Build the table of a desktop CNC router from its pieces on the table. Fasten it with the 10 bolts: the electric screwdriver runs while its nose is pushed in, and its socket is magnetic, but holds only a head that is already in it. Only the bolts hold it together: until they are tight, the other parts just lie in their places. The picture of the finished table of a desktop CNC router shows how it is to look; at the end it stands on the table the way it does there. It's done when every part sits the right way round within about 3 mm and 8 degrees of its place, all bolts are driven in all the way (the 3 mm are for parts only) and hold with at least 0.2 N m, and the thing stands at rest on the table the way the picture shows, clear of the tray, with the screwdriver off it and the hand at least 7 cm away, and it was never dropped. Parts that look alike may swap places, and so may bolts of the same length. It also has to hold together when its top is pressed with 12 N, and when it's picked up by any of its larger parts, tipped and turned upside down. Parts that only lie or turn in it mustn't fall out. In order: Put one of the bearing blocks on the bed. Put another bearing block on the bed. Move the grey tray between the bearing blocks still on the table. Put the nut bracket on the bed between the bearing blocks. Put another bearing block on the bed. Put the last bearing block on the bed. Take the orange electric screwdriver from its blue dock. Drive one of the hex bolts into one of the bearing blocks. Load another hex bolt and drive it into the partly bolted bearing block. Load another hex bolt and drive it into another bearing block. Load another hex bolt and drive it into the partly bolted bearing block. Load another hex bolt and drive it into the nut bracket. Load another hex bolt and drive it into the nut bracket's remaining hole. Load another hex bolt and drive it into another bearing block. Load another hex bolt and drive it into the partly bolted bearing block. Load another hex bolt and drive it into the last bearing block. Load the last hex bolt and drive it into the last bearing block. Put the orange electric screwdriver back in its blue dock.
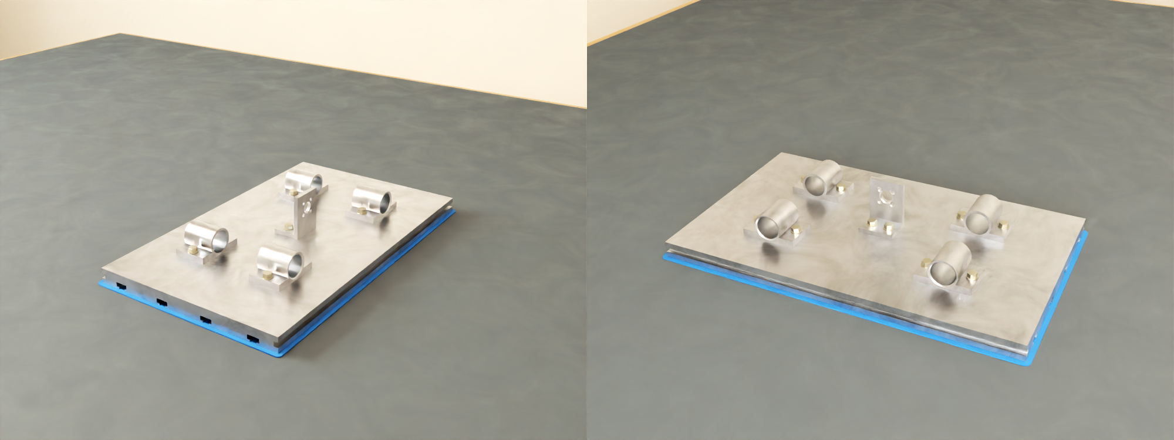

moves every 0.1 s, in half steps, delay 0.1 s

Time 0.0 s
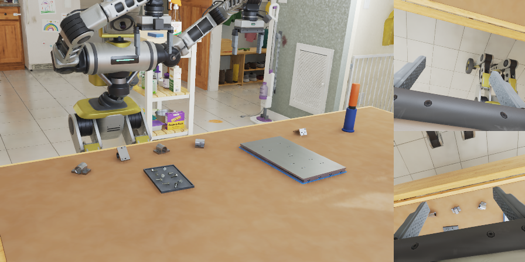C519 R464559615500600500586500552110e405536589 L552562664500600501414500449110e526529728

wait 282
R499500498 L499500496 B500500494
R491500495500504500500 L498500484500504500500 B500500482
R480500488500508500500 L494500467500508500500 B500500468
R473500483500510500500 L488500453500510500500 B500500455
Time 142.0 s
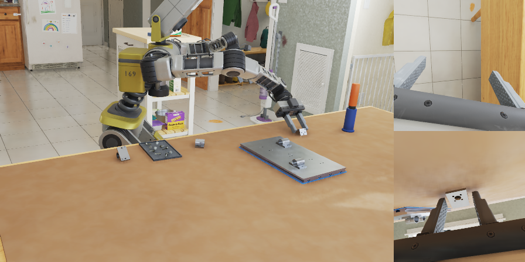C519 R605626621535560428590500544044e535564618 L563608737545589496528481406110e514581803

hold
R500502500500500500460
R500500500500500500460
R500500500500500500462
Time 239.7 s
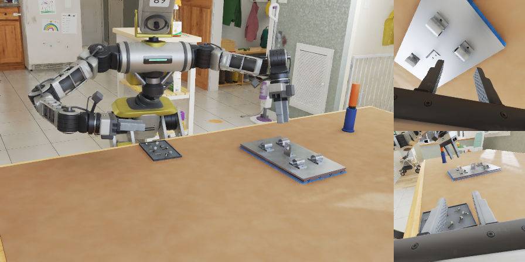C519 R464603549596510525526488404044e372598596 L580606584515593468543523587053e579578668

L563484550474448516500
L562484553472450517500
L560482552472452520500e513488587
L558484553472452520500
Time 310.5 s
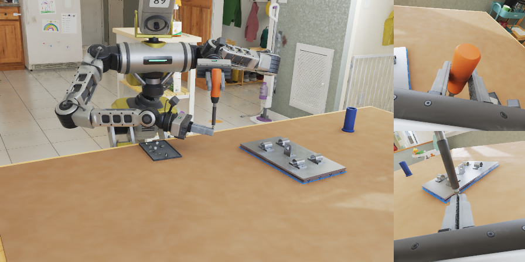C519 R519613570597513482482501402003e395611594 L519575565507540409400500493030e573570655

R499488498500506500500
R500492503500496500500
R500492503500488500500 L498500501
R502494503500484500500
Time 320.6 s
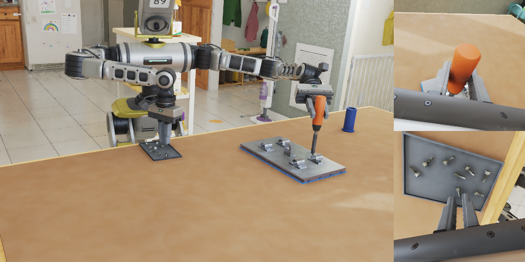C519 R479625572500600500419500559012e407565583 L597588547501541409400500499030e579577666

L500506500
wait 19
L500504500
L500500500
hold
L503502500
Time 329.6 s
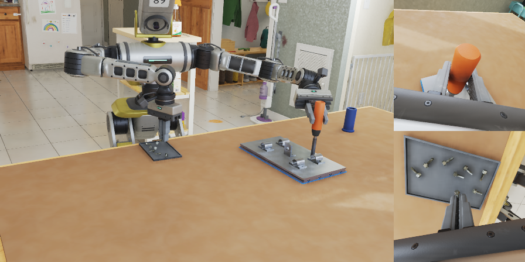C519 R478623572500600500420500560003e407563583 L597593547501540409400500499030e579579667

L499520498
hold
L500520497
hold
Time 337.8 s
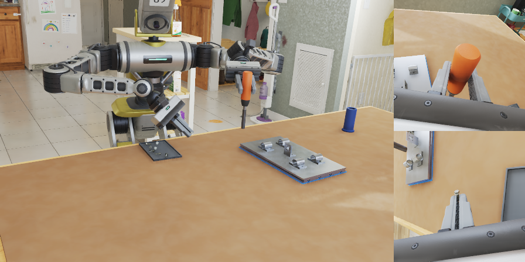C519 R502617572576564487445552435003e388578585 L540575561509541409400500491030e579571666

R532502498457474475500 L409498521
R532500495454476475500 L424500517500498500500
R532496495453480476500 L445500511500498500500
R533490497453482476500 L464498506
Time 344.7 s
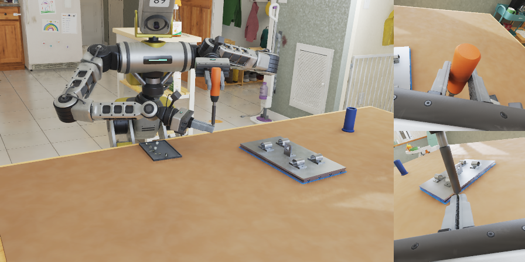C519 R519610570596519481480500402003e394604591 L518574565511540409401500488030e572569653

R500494503499484498500
R498494501502486499500
R498494497502490499500
hold
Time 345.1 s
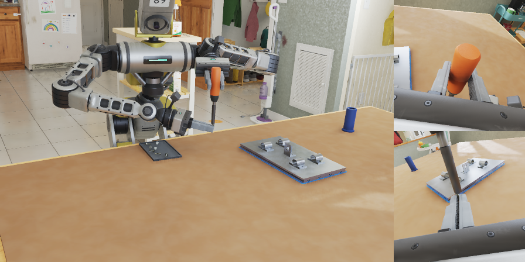C519 R519610570598519491491500400003e394590586 L518574565511540409401500488030e572569653

hold
hold
R499496498499500498500
hold
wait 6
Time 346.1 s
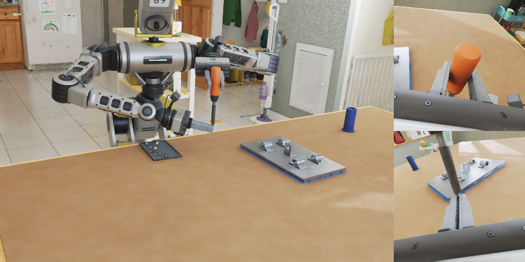C519 R518610570598519492492500400003e395585585 L518574565511540409401500488030e572569653

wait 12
R500498500
R499500498
hold
hold
R497498500 L501504502502498499500
L501504502500494500500
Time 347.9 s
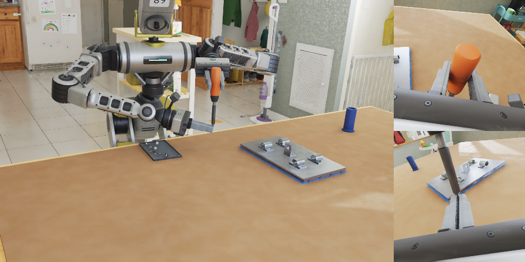C519 R518610569598518492492500400003e394585585 L518574565511540409401500488030e572569653

R498500501 L501502502500492500500e494490492
R500498503 L501500502502490499500
L501500502502488499500
L502504499500488500500
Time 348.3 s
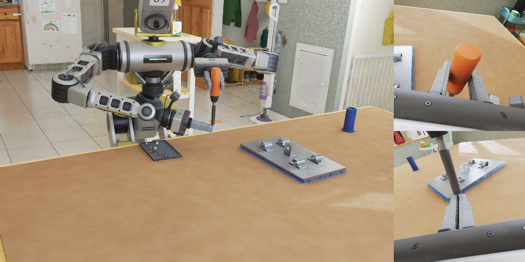C519 R518610570598518492492500400003e394585585 L519574565516540410402500483030e570568651

L502502499500488500500
L502500499500488500500
hold
hold
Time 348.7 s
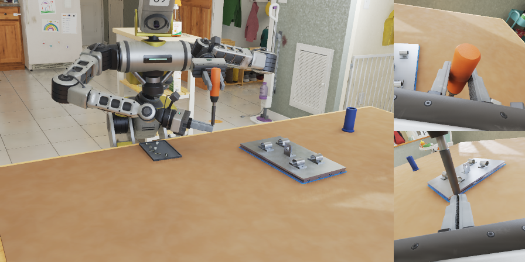C519 R518610570598518492492500400002e394586585 L519574565524540412404500474030e568567648

hold
L500500500
hold
hold
R500498500
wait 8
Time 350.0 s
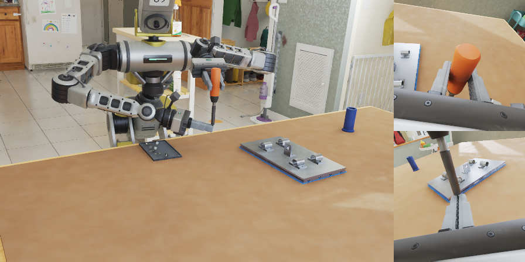C519 R518610570598518492492500400002e394585585 L519575565525540412404500473030e567567648

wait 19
R500500500500500500515
R500500500500500500512
hold
hold
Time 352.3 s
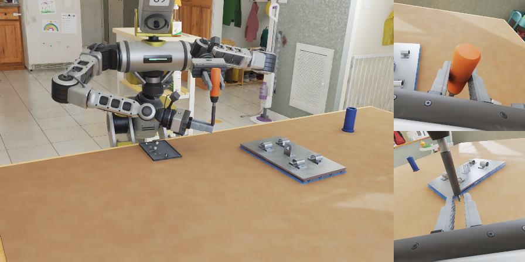C519 R518610570598518492492500400014e394586585 L519575565525540412404500473030e567567648

hold
R497502500 L501496502
R493502501 L504492502
R488502502 L508486501
R484502502504500502500 L522482503500502500500
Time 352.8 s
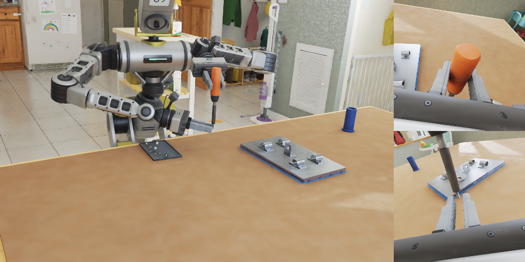C519 R517610570598518492492500400014e394586585 L520574565525540412404500473030e568567648

R478504502512502506500 L544480503500504500500
R476504502522506508496 L565480507500508500500
R476504502534510514500 L580486510500510500500
R474502503541512519500 L590496510500510500500
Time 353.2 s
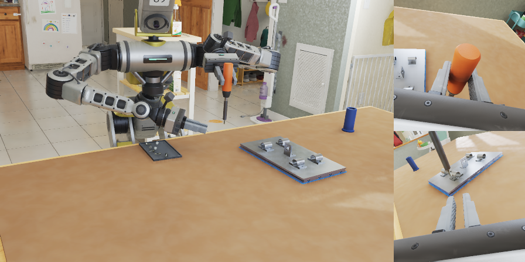C519 R512611570597524492489512401014e390582585 L531570566521541411403500477030e573567655

R471500502545514521506 L593508508500510500500e539510584
R470500501549516523500 L593514508500512500500
R470502504549520523500e495442504 L594516509499512498500
R468506505547524524500 L597522509500510500500e519514572
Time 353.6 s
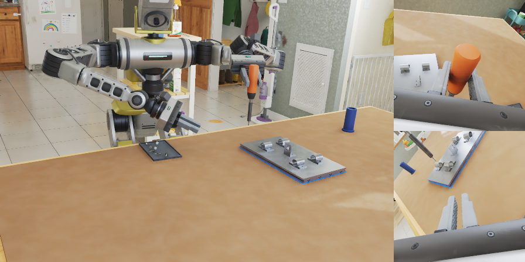C519 R506611570591542492473542413010e389565584 L551572568513541410401500486030e582569674

R468504508547524524500 L596522508500510500500
R470496504544528523500 L593524510499510498500
R468506505544530523500 L589540509500510500500
R467504503543532522500 L575540507500510500500
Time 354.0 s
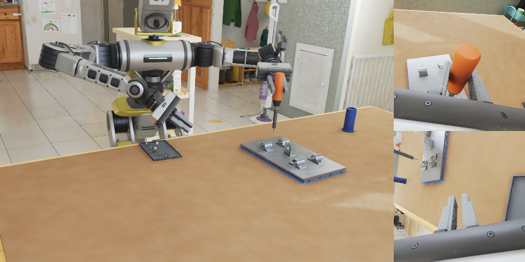C519 R499612571580560493449561440010e386560586 L572578570505541409400500494030e585572688

R466502502542534523500e502466509 L553536506499508498500
R466504502538536526500 L532532502
R467504503537538524500 L514524499
R466506502534538524500 L503514500
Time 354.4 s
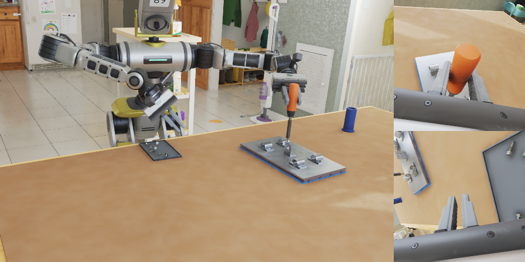C519 R492613572566575494426563477010e386553588 L582586571501540408400500499030e585575693

R464508503532540523500 L498510501
R467508506530542525500 L500506500
R467510506528544526500 L497504500e500492500
R467510503526546526500 L497504500
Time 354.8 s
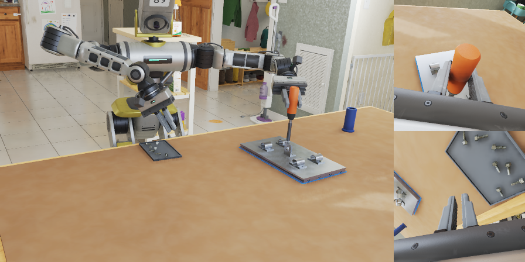C519 R484614573549587496415549516010e388547589 L582588571501540408400500499030e585575693

R466510502524548524500 L500502500
R464510503522548524500 L501504502
R467510503518548526500 L500504500
R467514503516550526500
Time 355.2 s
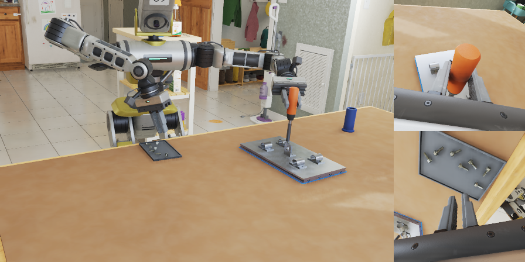C519 R476617574531595497420527554010e392541590 L582588571501540408400500499030e585574693

R470514504513550526500
R471516502511548527500
R474520503509546524500e527502502
R480522503506540521500
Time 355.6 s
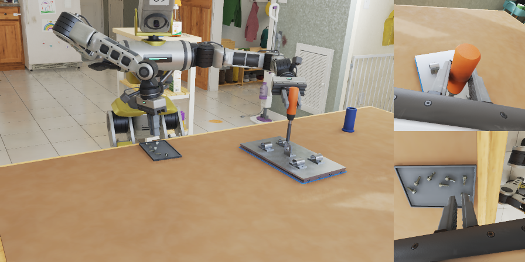C519 R470620574510599499443507582010e399537591 L582588571501540408400500499030e585574693

R484522502504530515500
R491518502502518509500 L500504500
R496514501501508504500
R499508498
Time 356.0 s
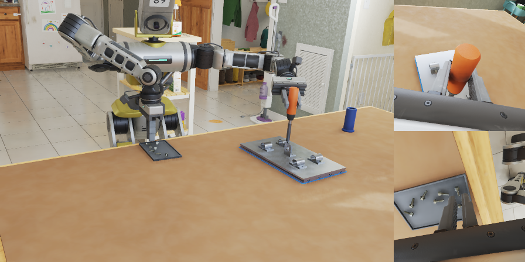C519 R467624575501600500460500592010e403538591 L582588571501540408400500499030e585576693

hold
hold
R500500500
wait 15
L502500499
L503498500e500490500
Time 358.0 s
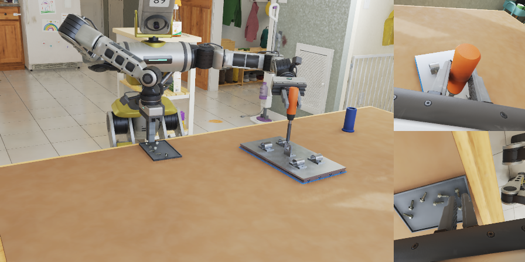C519 R466625575500600500460500592010e403538591 L582588571501540408400500499030e585576693

Re499504498
L501500502
L500502500
L500500500
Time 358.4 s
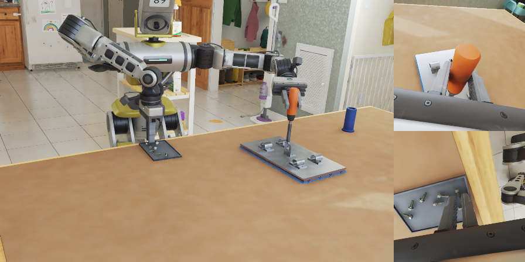C519 R467625575500600500460500592010e403539590 L582589571501541409400500499030e585576693

hold
hold
L500498500
hold
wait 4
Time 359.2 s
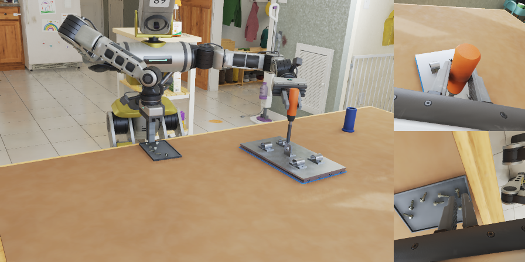C519 R467625575500600500460500592010e403539590 L582589571501540409400500499030e585576693

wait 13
R500502500 L500500500
R503504500 L498502501
R503510500500502500500 L498508501
R503512500 L500512500
R500512500500502500500 L499512498
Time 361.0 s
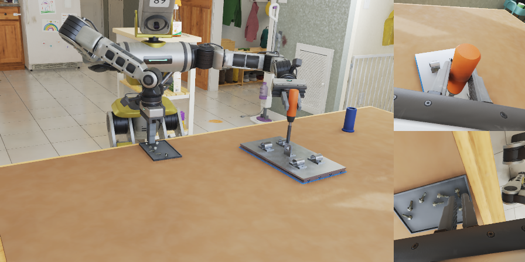C519 R467626575500600500461500592010e404539590 L582591571501540408400500499030e585576693

R500510500 L500514500e500496500
R500510500 L500518500
R502506499 L502518499
R502504499 L500518497
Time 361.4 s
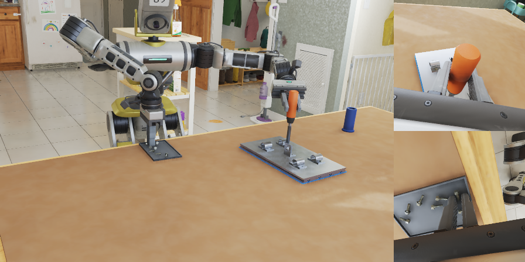C519 R467628575500600500461500592010e405540589 L582591572501540408400500499030e585575694

R502502499500500500490
hold
L500516497
hold
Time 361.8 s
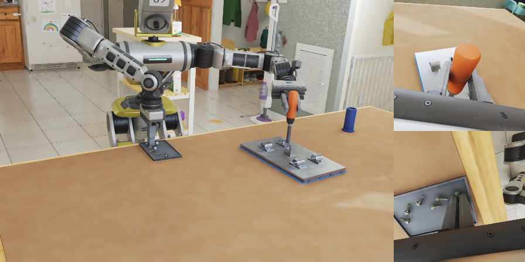C519 R467628575500600500461500592003e405540589 L582592571501540408400500499030e585575694

hold
hold
hold
L500516497
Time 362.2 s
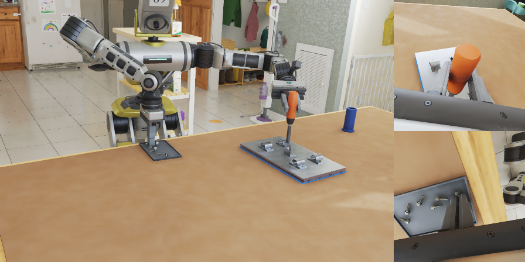C519 R467628575500600500461500592003e405540589 L582592571501540408400500499030e585575694

hold
R501498502 L499516498
R501494502
R502484499
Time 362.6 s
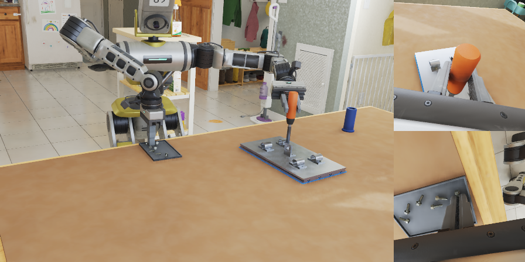C519 R467628575500600500461500592003e405540590 L582592572502540408400501498030e585576694

R500478497
R500480497 L500516497
R500486500
R500492500
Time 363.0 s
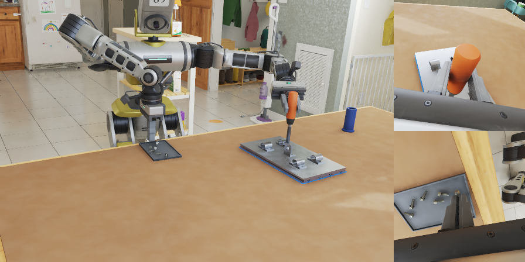C519 R467624575500600500461500592003e404538590 L582592572502540408400501499030e585576694

hold
L500516497
hold
hold
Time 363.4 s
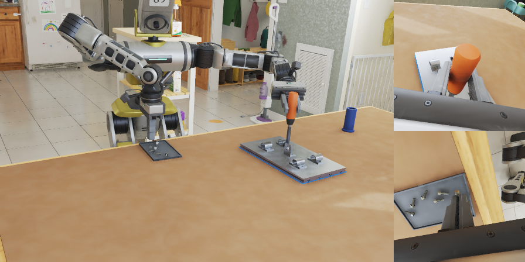C519 R467623575500600500461500592003e403537591 L582592572502540408400500499030e585576694

L500516497
hold
hold
hold
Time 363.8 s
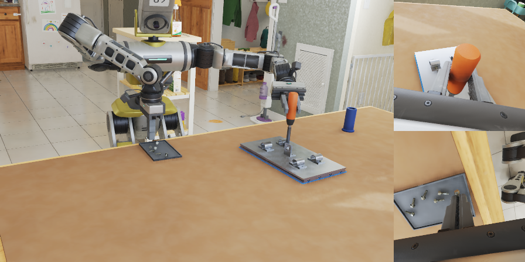C519 R467623575500600500461500592003e403537591 L582593572502540408400500499030e585576694

hold
hold
L500516497
hold
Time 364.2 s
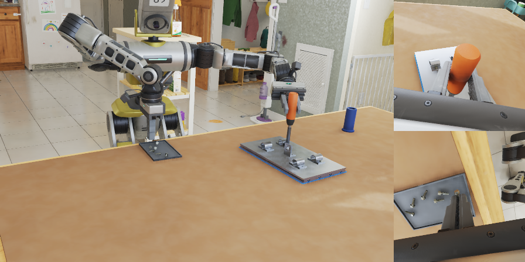C519 R467623575500600500461500592003e403537591 L582593571501540408400500499030e585576694

hold
hold
hold
hold
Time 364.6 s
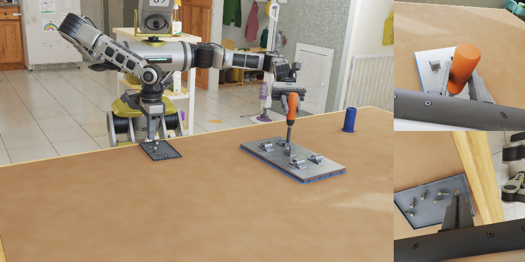C519 R467623575500600500461500592003e403537591 L582593571502540408400500498030e585576694

hold
hold
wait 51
R502500499500498500500
R503498498500494497500 L499510498
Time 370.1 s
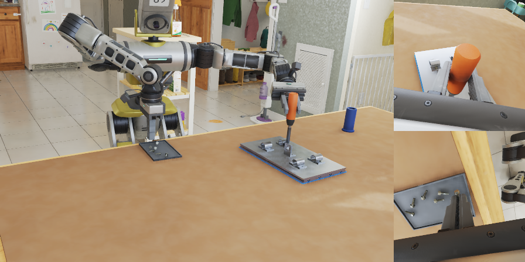C519 R467623575500600500461500592003e403537591 L582593571501540408400500499030e585576694

R506492498499486493500 L499502498
R512486498500474487500 L500490500
R516480498498464481500 L497476500
R519478498495456478500 L488458502500498500500
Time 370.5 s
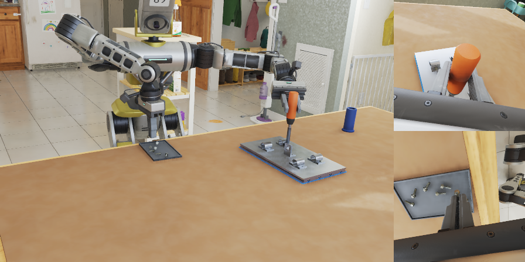C519 R469621575507600500448504585003e401538590 L582592571501540408400500499030e585576694

R522474498493452475500 L471444502500496500500
R525478496492450473500 L453452496500494500500
R527482496490450475500 L435458493500492500500
R530486496487452474500 L420462492500490500500
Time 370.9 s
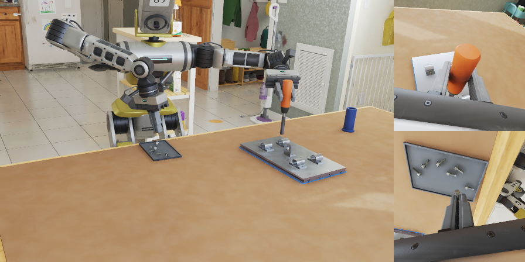C519 R474616574526597501423520561003e393542590 L575581571505540409400500495030e585574692

R532490495483452472500 L410470493500490500500e494488451
R535496495482452471500 L403478491498490501500
R535498495480454472500 L400486490498488501500
R535502495477456475500 L404496492500488500500
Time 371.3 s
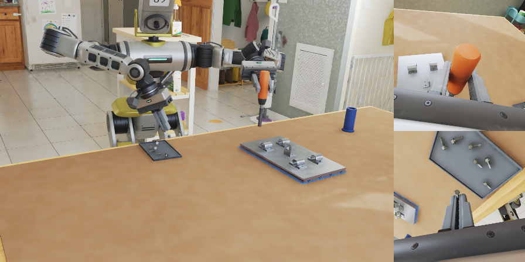C519 R481614573545589502413543526003e388548588 L555576569512540409401500487030e584572681

R535504495474456474500 L408498494500490500500e474492423
R533506494473458473500 L408498491500490500500
R532508492472460471500 L407498490500490500500
R532510495469460471500 L414500489500490500500e454490419
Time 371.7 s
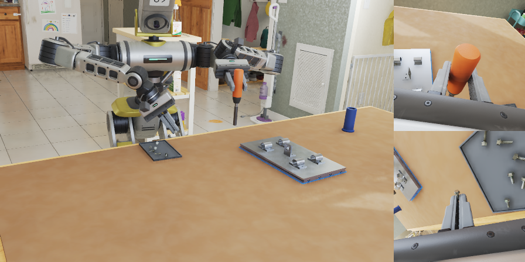C519 R489615572561579503422561488003e386556587 L534575567520540411402500478030e578571664

R532508498466462473500 L430500492500492500500
R533506497465464472500 L451500496500494500500
R535506495463466470500 L468500498
R533506497462468472500
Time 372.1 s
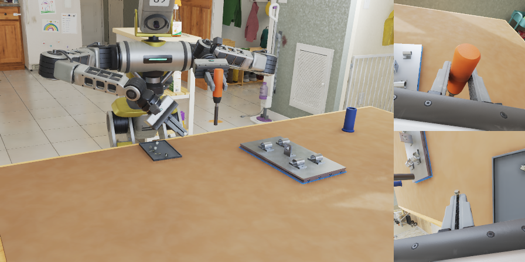C519 R496617571576565504444568452003e385567586 L520575566525540412404501472030e569569649

R532504498460470473500 L496500501
R533504499458472472500
R531504501456474471500 L500500500
R531500501456476471500
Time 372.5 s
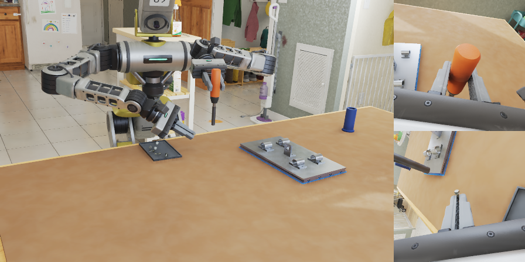C519 R503618570587549505472557423003e386579586 L519575565525540412404501473030e567569647

R533496499455478472500
R534494498453480473500
R533492497452484472500
R533490499455486472500
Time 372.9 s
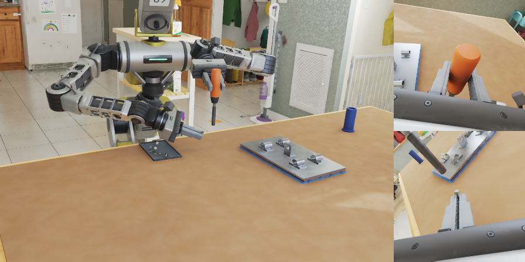C519 R511617570595532506495531405003e389593588 L519575565525540412404501473030e567569647

R530490502460488476500
R525488503468492482500
R521488501477496487500
R516490500488498492500
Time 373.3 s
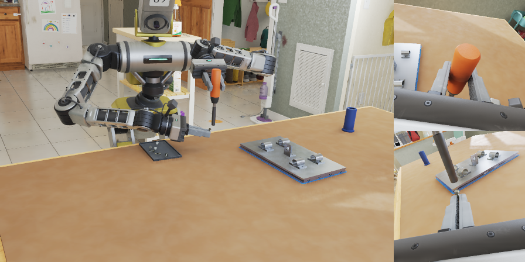C519 R517614570598517506505504400003e394606592 L519575565525540412404501473030e567569647

R510496503
R504496502
hold
hold
